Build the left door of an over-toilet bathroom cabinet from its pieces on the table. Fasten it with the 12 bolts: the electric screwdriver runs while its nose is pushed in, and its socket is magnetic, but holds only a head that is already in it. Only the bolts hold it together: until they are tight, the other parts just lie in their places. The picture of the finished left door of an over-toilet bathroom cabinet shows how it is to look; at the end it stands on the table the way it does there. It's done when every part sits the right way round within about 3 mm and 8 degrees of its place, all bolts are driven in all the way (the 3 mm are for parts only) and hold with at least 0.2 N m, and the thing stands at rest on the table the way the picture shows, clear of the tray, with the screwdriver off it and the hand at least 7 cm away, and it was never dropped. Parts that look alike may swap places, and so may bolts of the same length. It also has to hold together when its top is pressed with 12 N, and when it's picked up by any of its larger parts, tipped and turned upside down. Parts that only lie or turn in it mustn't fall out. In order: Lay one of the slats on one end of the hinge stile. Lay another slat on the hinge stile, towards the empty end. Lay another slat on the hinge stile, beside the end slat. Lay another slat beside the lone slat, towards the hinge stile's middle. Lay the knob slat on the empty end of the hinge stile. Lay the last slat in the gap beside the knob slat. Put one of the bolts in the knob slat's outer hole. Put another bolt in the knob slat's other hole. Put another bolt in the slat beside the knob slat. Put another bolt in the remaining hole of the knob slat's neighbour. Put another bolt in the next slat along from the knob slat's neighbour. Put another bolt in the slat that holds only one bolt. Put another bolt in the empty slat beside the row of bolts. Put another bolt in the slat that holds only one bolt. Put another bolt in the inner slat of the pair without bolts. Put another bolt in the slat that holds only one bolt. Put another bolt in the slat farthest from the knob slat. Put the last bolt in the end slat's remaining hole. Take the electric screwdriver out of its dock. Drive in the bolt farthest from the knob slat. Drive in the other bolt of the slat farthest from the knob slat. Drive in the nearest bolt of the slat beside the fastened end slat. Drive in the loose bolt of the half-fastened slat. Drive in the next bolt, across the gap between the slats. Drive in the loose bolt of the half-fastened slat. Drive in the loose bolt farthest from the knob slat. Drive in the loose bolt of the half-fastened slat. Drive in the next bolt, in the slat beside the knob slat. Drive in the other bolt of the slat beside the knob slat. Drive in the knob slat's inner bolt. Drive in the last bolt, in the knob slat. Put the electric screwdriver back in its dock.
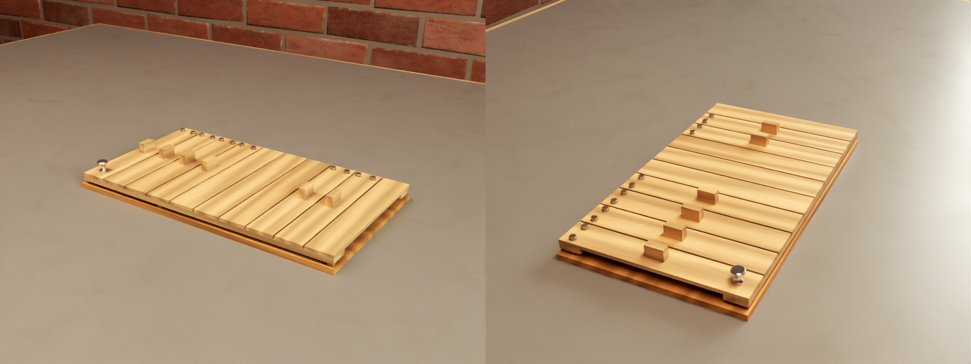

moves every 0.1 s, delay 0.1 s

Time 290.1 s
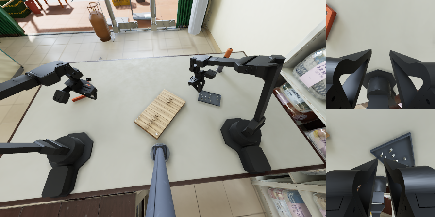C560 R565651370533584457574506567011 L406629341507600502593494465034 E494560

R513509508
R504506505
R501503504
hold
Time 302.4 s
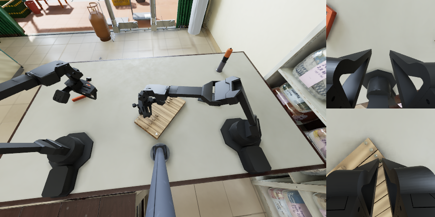C560 R467656330470595491466499594006 L406629341507600502593494465034 E494560

R498496502
R498496501
hold
R498495501
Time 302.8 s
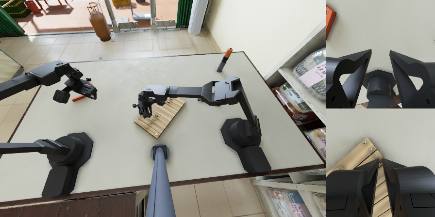C560 R467657331470595491467498594006 L406629341507600502593494465034 E494560

R497495501500500502500
R497495500
R497494500500500503500
R496488502499500508500
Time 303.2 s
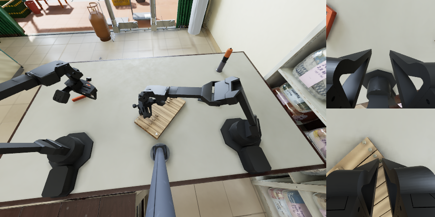C560 R467657331470595491467498594006 L406629341507600502593494465034 E494560

R496481504498500515500
R496480504496500520500
R496480504495500523500
R496480504494501524500
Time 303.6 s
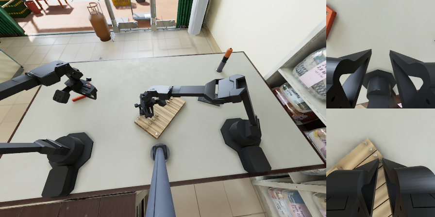C560 R467658330460591487466498594006 L406629341507600502593494465034 E494560

R496481504494502525500
R496480504495503523500
R496480505496503520500
R496480505497503514500
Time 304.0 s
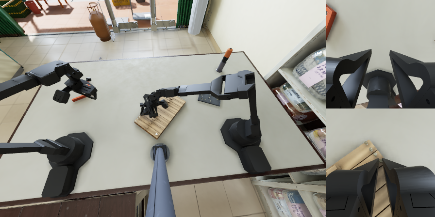C560 R467658330442579481465497594006 L406629341507600502593494465034 E494560

hold
hold
hold
hold
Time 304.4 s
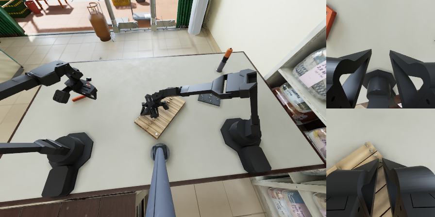C560 R467658330437575480467498594006 L406629341507600502593494465034 E494560

hold
hold
hold
hold
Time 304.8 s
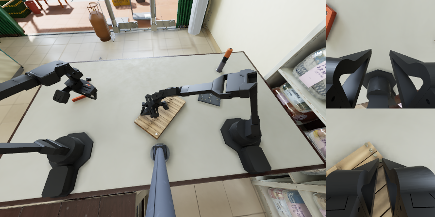C560 R467658330437575480467498594006 L406629341507600502593494465034 E494560

hold
hold
hold
hold
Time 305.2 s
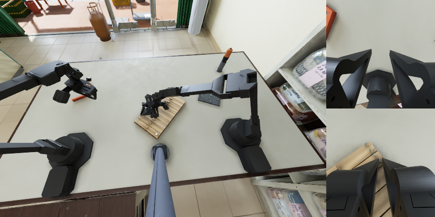C560 R467658330437575480467498594006 L406629341507600502593494465034 E494560

hold
hold
hold
hold
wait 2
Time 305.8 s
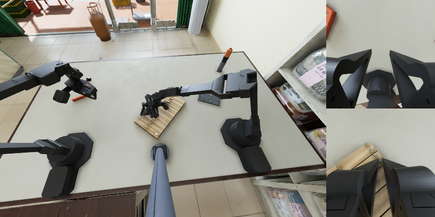C560 R467658330437575480467498594006 L406629341507600502593494465034 E494560

hold
hold
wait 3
R496480505502501504515
R496480505502501504512
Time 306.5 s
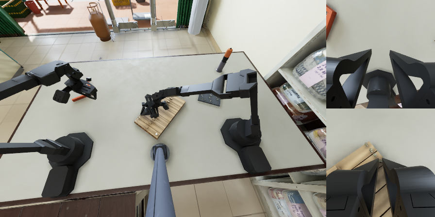C560 R467658330437575480467498594006 L406629341507600502593494465034 E494560

hold
hold
R495477504501501505500
R492472505
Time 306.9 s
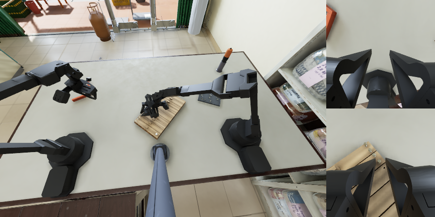C560 R467658331436575480467497594018 L406629341507600502593494465034 E494560

R491468505501501506500
R491464505
R492459505
R493455505
